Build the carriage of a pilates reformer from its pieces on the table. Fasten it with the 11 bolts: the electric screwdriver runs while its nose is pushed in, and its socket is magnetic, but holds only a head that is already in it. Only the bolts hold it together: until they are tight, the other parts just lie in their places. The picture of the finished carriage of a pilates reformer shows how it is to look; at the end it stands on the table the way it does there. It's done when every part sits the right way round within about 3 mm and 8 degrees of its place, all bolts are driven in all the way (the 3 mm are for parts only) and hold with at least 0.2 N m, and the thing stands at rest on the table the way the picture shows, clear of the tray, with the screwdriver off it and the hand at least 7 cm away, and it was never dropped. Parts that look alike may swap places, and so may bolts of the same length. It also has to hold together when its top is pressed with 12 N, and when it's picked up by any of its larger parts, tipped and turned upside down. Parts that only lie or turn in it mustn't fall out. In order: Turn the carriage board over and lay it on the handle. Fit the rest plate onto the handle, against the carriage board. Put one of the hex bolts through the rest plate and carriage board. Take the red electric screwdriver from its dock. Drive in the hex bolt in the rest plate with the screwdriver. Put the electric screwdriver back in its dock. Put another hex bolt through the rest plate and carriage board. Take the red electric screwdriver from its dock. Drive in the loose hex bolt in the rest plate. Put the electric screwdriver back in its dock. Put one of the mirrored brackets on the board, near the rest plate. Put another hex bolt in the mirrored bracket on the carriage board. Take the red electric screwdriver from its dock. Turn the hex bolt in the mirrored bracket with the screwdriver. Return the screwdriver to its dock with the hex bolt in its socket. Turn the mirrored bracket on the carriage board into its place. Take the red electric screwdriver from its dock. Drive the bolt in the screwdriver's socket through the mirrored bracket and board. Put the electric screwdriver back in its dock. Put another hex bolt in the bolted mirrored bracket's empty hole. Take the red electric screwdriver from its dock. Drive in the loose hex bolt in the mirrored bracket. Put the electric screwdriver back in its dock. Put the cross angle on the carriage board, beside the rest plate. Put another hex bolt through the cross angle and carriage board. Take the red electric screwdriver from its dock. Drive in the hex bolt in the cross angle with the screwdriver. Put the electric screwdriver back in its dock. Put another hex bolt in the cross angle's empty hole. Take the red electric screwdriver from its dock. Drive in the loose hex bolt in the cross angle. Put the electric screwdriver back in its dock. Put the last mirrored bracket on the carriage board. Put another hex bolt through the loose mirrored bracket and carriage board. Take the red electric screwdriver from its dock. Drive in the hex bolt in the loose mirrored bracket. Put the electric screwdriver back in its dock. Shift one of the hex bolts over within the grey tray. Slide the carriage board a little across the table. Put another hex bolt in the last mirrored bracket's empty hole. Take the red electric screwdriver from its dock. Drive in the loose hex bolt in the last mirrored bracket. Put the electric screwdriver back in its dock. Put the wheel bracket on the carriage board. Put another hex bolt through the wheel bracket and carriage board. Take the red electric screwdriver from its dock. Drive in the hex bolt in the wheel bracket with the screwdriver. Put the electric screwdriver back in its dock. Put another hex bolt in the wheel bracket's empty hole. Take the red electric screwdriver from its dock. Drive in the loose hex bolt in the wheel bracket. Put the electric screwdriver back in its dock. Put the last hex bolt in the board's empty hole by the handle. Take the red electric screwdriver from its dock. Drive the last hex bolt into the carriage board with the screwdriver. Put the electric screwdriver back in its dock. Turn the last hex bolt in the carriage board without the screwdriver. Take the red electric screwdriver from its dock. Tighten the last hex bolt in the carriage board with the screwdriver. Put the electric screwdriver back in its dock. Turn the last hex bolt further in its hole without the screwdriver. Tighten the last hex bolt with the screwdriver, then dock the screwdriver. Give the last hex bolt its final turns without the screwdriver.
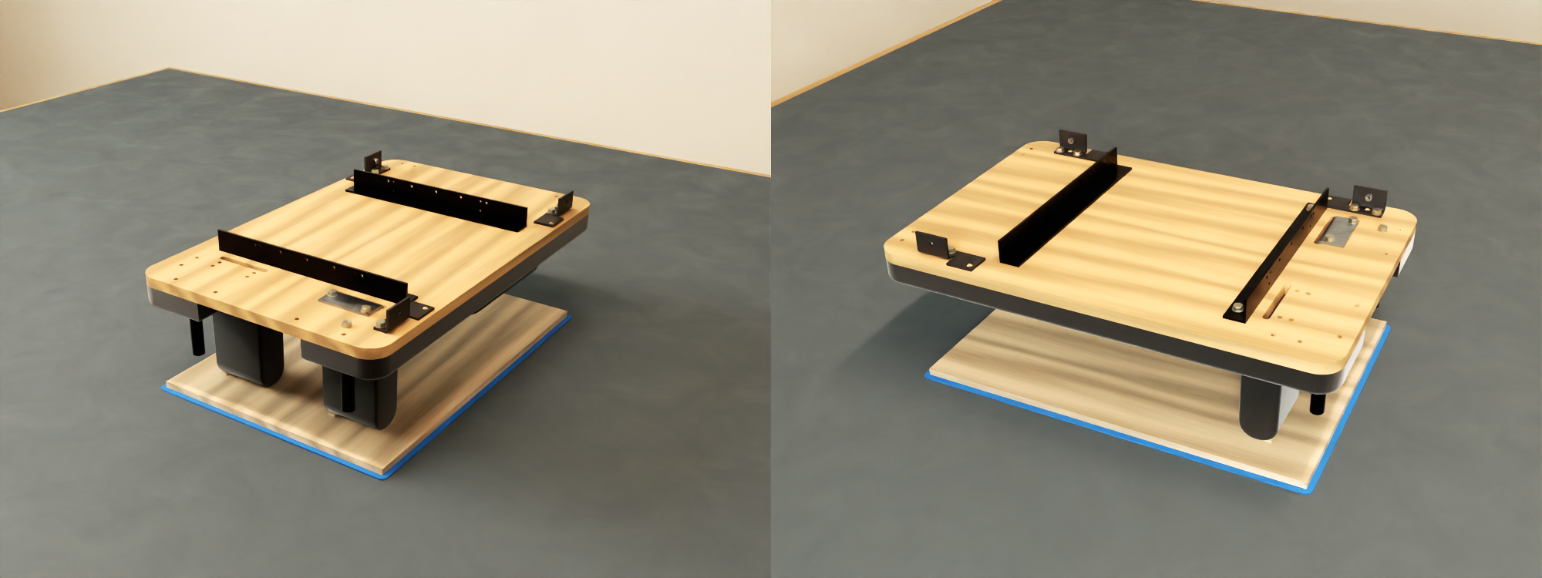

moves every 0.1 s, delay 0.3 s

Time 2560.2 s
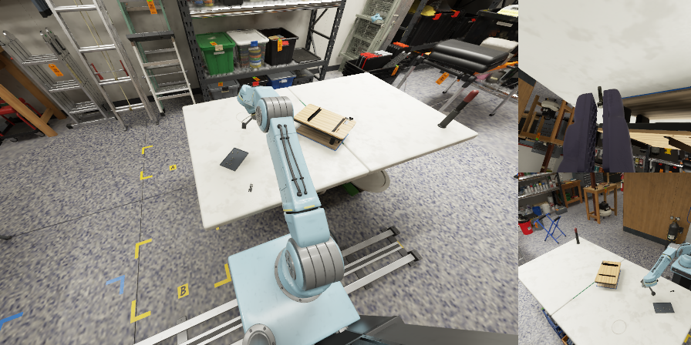C552 R516641429548586482484528595007e514573364

R518492505511528498500
R517493504509526498500
R514493504507522499500
R511495504506516499500
R506496502504510499500
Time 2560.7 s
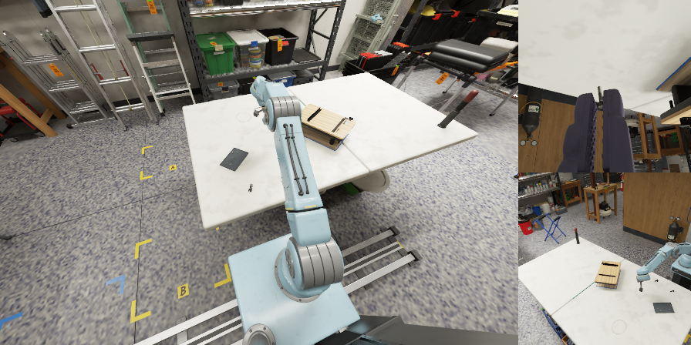C552 R527636433540589478538505592007e520574365

R503498501
hold
hold
hold
hold
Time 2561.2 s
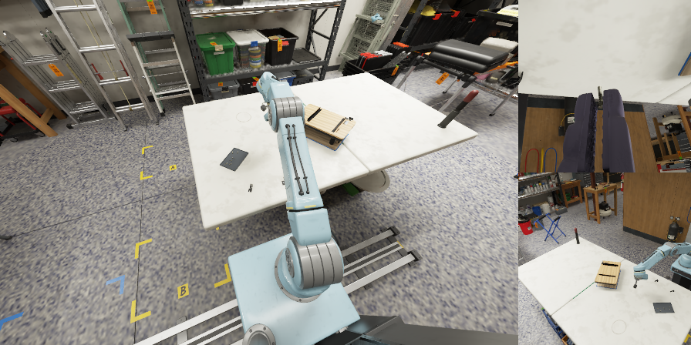C552 R531634434536590477557498582007e523575366

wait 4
B500496500
B500488500
B501478500
B501468500
B500460501
B500454501
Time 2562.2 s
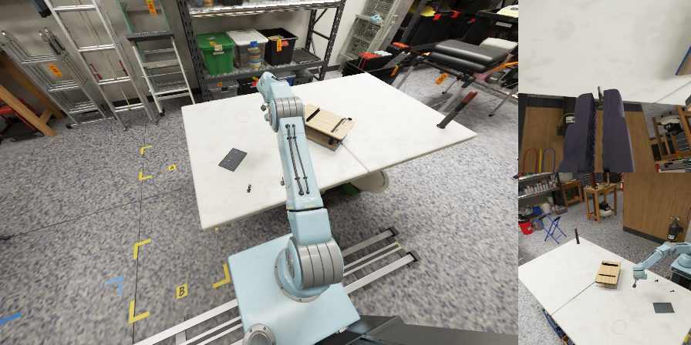C552 R531634434536590477557498582007e522575366

B501447501
B501442501
B500437501
B501436500
B501435501
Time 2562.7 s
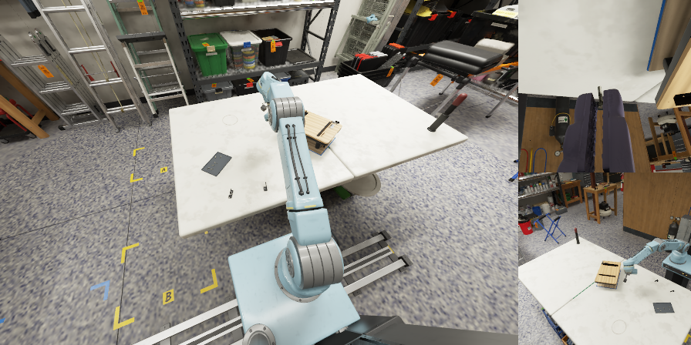C552 R531634434536590477557498582007e520575365

B500435501
B500436501
B501439501
B501444501
B500449500
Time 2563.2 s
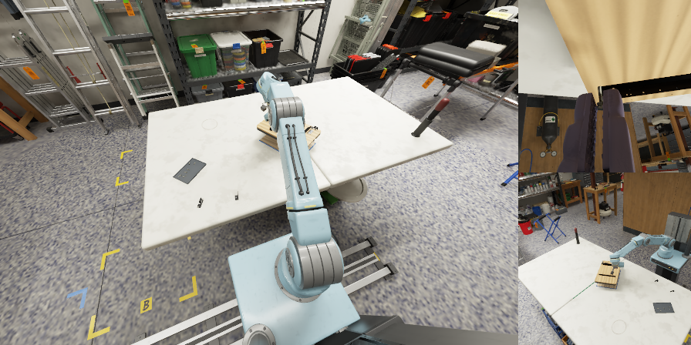C552 R531634434536590477557498582007e519575365

B500455500
B500463501
B500471501
B500481500
B500490500
